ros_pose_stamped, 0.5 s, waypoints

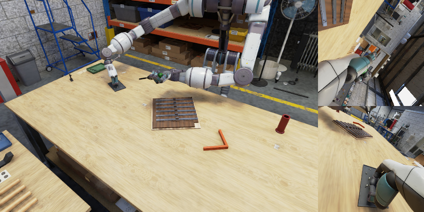R 507 -680 1, -3 6 -100, 73 69 2, 0, tips 24 48 133, 28 68 135, 8 54 93. L 625 -257 295, 43 -36 83, -89 -3 46, 0, tips 85 -116 98, 31 -59 99, 7 -53 92. Base. Camera 1591 313 844, -70 -39 -60, -47 88 -3
right_pose: {position: {x: 0.5072, y: -0.6801, z: 0.0015}, orientation: {x: -0.395, y: -0.918, z: -0.020, w: 0.027}}
right_gripper: {position: 0.0000}
right_thumb: {thumb_x: 0.0242, thumb_y: 0.0480, thumb_z: 0.1331}
right_index: {index_x: 0.0278, index_y: 0.0680, index_z: 0.1351}
right_middle: {middle_x: 0.0084, middle_y: 0.0541, middle_z: 0.0933}
left_pose: {position: {x: 0.6248, y: -0.2566, z: 0.2950}, orientation: {x: 0.292, y: 0.038, z: 0.655, w: 0.696}}
left_gripper: {position: 0.0000}
left_thumb: {thumb_x: 0.0851, thumb_y: -0.1165, thumb_z: 0.0981}
left_index: {index_x: 0.0314, index_y: -0.0587, index_z: 0.0989}
left_middle: {middle_x: 0.0074, middle_y: -0.0530, middle_z: 0.0921}
base: {forward: 0.0000, left: 0.0000, turn_left: 0.000}

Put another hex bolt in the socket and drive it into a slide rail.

right_pose: {position: {x: 0.5069, y: -0.6806, z: -0.0009}, orientation: {x: -0.395, y: -0.918, z: -0.020, w: 0.027}}
right_thumb: {thumb_x: 0.0241, thumb_y: 0.0512, thumb_z: 0.1323}
right_index: {index_x: 0.0276, index_y: 0.0644, index_z: 0.1343}
right_middle: {middle_x: 0.0084, middle_y: 0.0540, middle_z: 0.0893}
left_pose: {position: {x: 0.6249, y: -0.2568, z: 0.2961}, orientation: {x: 0.292, y: 0.039, z: 0.654, w: 0.696}}
left_thumb: {thumb_x: 0.0831, thumb_y: -0.1174, thumb_z: 0.0983}
left_index: {index_x: 0.0314, index_y: -0.0580, index_z: 0.0952}
left_middle: {middle_x: 0.0077, middle_y: -0.0540, middle_z: 0.0882}
